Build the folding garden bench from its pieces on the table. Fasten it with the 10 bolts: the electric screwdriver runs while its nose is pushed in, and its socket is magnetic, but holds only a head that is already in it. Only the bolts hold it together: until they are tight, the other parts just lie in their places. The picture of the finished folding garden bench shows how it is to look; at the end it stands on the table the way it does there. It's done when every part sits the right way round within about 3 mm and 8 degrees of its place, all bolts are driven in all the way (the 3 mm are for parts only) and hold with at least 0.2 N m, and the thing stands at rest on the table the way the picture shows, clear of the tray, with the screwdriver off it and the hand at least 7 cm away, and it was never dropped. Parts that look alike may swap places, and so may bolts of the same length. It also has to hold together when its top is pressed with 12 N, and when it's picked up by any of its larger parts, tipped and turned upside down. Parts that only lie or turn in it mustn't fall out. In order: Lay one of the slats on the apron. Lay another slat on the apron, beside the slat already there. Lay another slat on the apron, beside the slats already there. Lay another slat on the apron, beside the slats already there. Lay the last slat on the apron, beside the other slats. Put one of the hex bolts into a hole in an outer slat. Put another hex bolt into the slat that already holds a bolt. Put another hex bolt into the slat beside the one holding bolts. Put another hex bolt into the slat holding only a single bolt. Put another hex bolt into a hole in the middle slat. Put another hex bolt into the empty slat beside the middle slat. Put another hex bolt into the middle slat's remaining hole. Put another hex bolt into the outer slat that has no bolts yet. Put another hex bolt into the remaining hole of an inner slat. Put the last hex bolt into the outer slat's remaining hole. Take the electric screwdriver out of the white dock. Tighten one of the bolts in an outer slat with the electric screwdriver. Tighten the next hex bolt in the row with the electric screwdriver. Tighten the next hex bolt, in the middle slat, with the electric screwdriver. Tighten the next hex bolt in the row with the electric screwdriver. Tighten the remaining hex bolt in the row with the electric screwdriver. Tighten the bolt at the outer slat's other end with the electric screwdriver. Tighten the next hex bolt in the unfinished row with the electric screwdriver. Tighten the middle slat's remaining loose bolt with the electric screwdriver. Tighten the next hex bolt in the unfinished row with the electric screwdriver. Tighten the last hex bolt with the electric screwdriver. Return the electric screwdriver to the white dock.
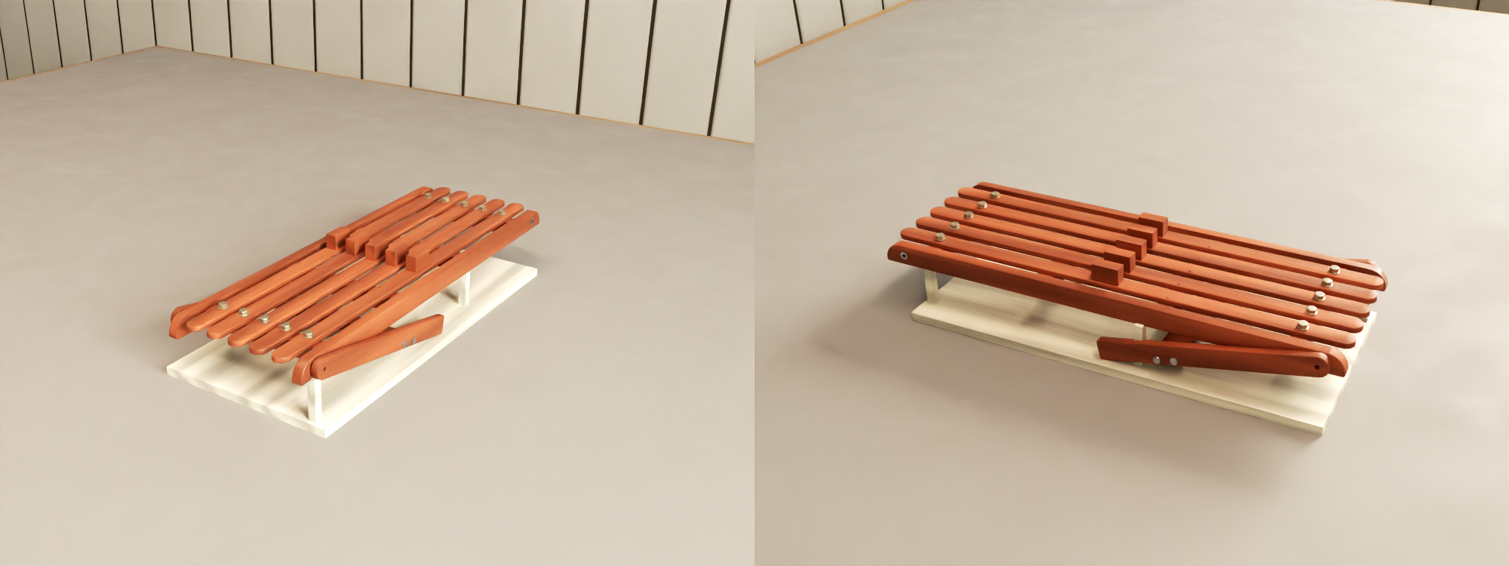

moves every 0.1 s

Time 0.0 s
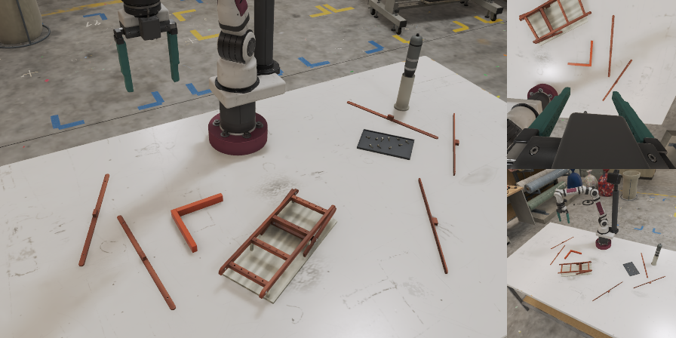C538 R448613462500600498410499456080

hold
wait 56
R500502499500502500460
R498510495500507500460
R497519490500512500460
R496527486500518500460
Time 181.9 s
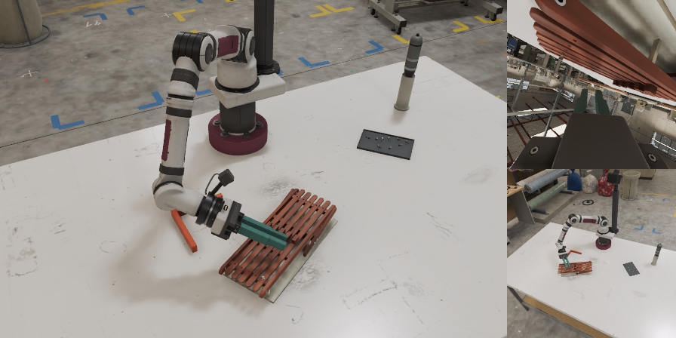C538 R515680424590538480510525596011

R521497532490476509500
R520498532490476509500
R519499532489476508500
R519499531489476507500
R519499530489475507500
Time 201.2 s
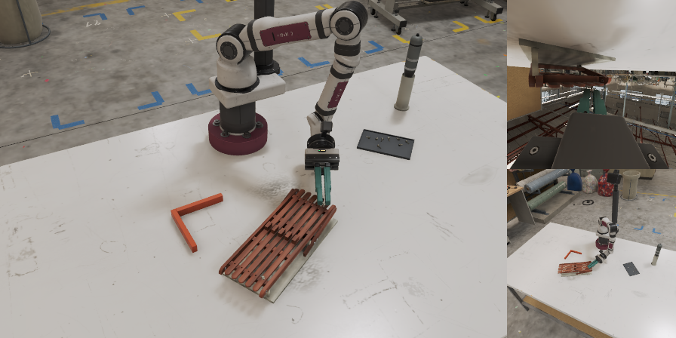C538 R541685456495525403600495493006

R499502500
R500502500
hold
R500501500
R500502500
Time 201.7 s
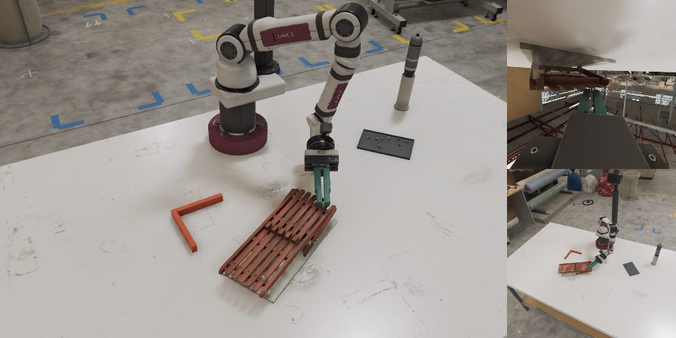C538 R540686456495525403600495493006

hold
R500502500
R500502500
R500502500
R500502500
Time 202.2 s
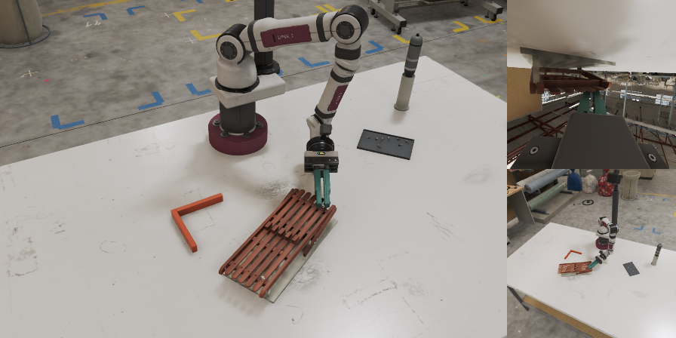C538 R540687456495525403600495493006

R500502500
hold
R500501500
R500501500
hold
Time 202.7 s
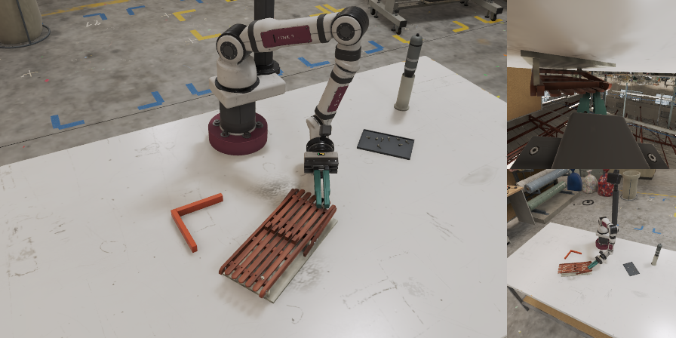C538 R540688456495524403600495493006

hold
hold
hold
hold
hold
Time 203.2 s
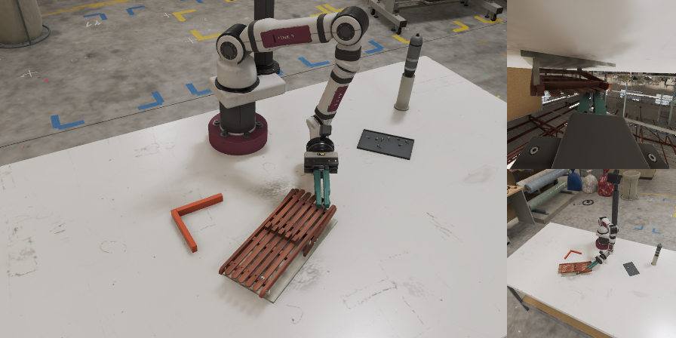C538 R540688456495524403600495493006

R500501500500500501515
R500501500500500501504
hold
hold
hold
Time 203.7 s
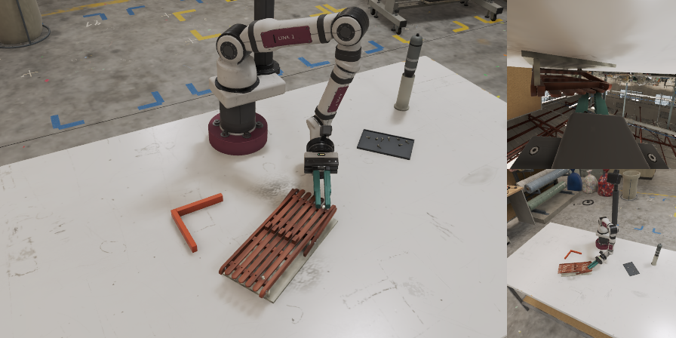C538 R540688456494524403600496493010

R500500500
hold
hold
hold
hold
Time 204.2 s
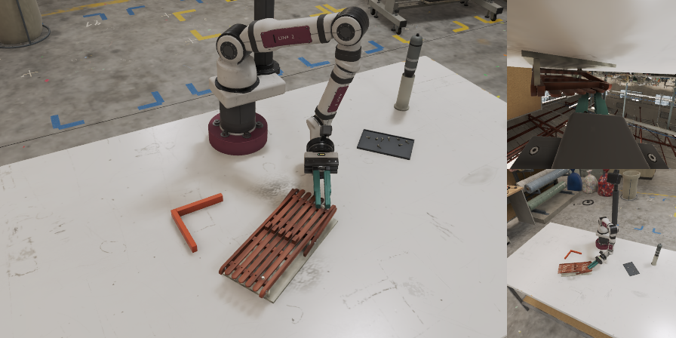C538 R540688456494524403600496493010

hold
hold
hold
hold
hold
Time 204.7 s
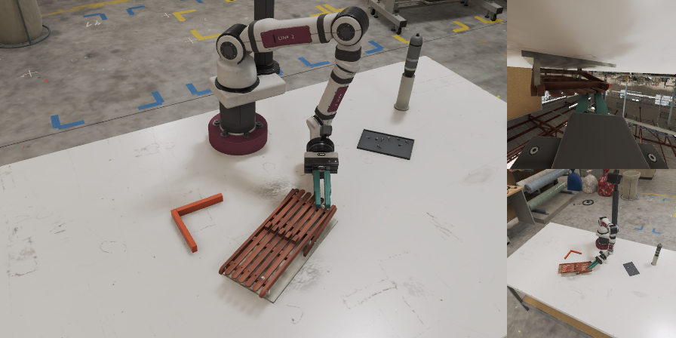C538 R540688456494524403600496493010

hold
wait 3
R500499500500500500504
R500496500
R501492500501500500500
R504489506503499501500
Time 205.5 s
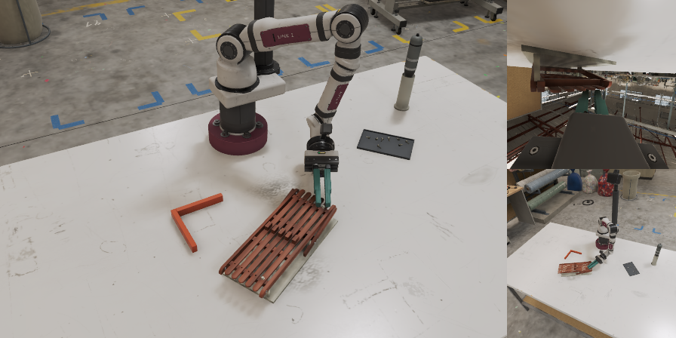C538 R541686456495525403600496493010

R508488515507497502504
R515493528512494504504
R521498540517492506497
R524501546521490507500
R525503548522490508500
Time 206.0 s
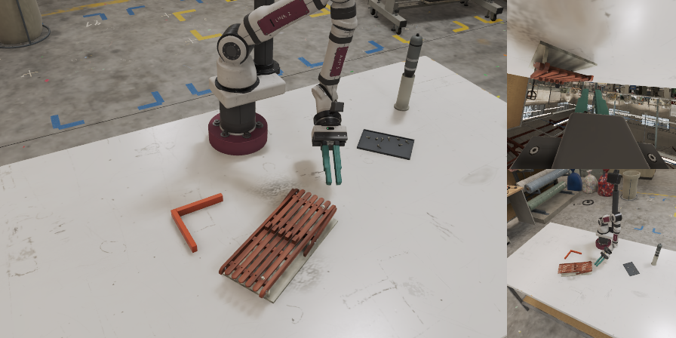C538 R549683472503548412600504506011

R525505549523490508500
R524507550523490508500
R524507551523490508500
R523507550523489507500
R521506547521490506500
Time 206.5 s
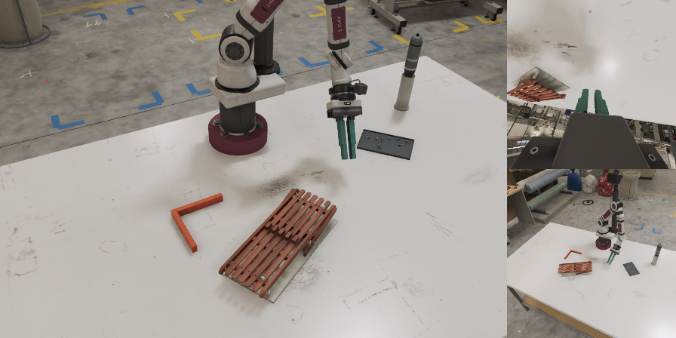C538 R562686499508579439596511527011

R520506543519491506500
R519505539518492506500
R516504534517492505500
R515504532516493504500
R515504532515494504500
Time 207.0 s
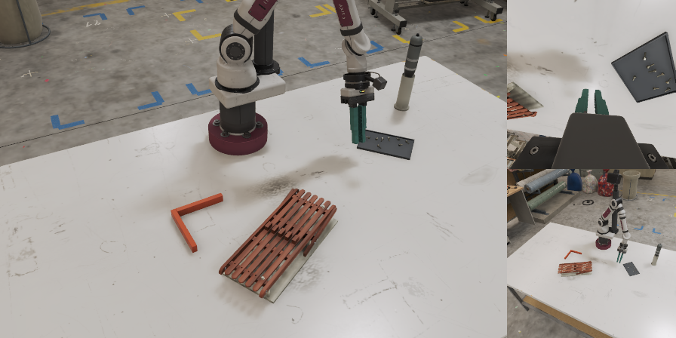C538 R572688519507594467589509544011

R514505532514494504500
R513506532514493504500
R513506531514493505500
R513505529513494504500
R511505526512495504500
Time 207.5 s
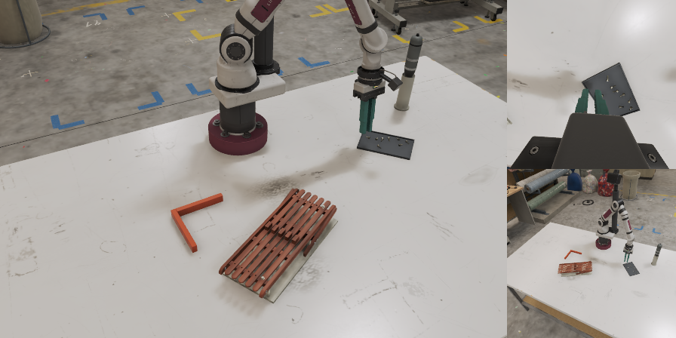C538 R580690536502599490583504555011

R510505523511495503500
R507507517508496502500
R504508510505498501500
R501506504
R501502501
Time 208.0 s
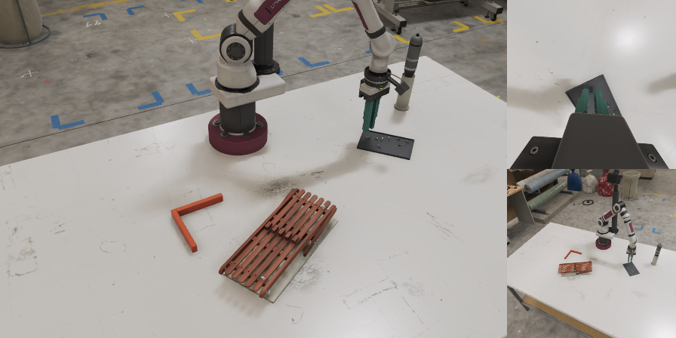C538 R583693543499600501580500560011

hold
hold
hold
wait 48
R500502500
R502505498500499500500
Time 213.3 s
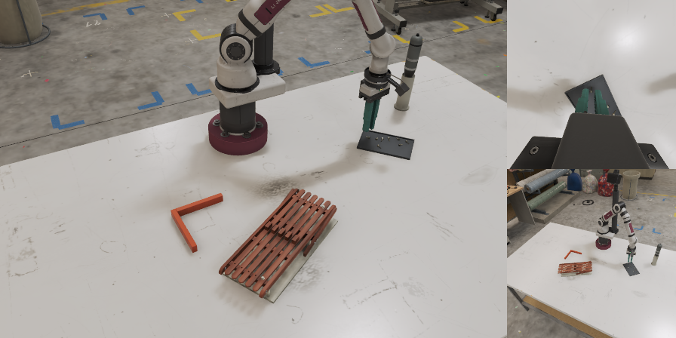C538 R583694543499600501580500560011

R504508496
R504510494500499500500
R504511494500498500500
R503510496
R501509498
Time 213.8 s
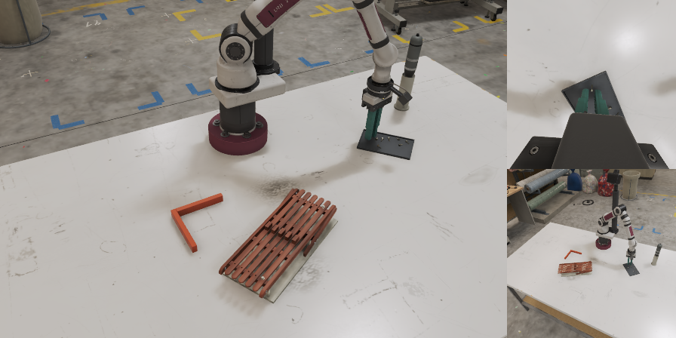C538 R585699540499600502579500562011

R500507499
R501504500
hold
hold
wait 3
R500501500500500500489
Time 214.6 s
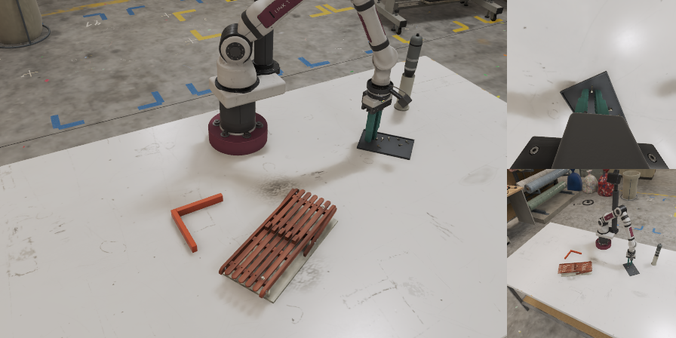C538 R585701540499600501579500562011

hold
hold
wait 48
R500499500
R499492499
R498483496498501499500
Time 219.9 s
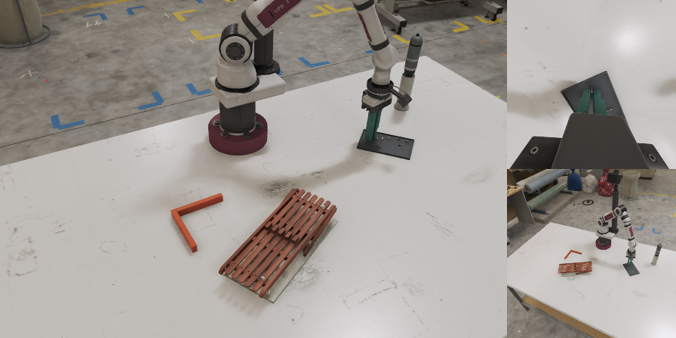C538 R585699540499600501579500562006

R494482486494503498500
R489486476490506497500
R486491472488506496500
R487494472487506496500
R487495473487506496500
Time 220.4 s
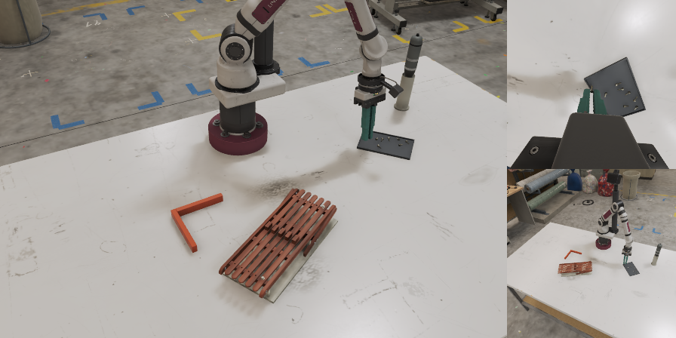C538 R579693529505599485584504554006

R487495474487506496500
R487494474488506497500
R487494474488506497500
R486494472487506496500
R485494470485507495500
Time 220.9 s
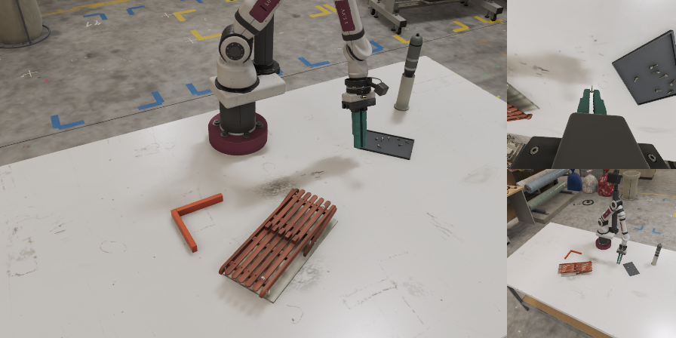C538 R571690515508593464590509543006

R483494466484508495500
R481493462482508494500
R478492458480509493500
R476491455479510493500
R474491454478511493500
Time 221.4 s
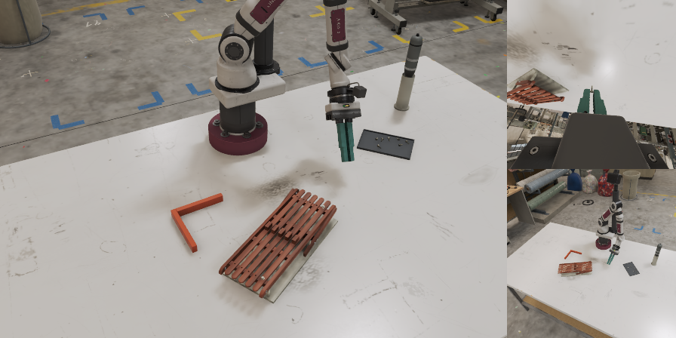C538 R559686494509576435596510525006

R473491454477511492500
R473491454477511492500
R474491455477511492500
R475492457478510493500
R477494461480509494500
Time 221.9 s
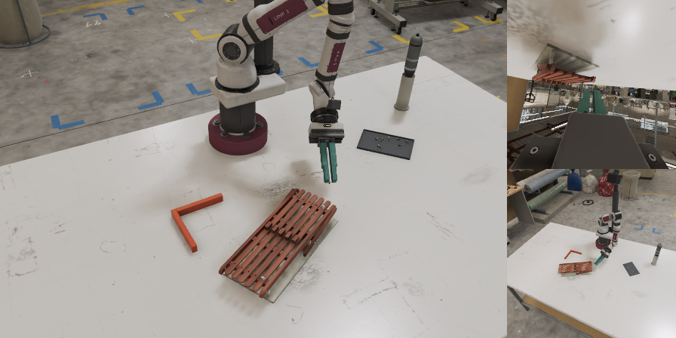C538 R545682469501544410600503502006

R480497468483508494500
R483500475486506495500
R489505485491504497500
R495510494
R499508499
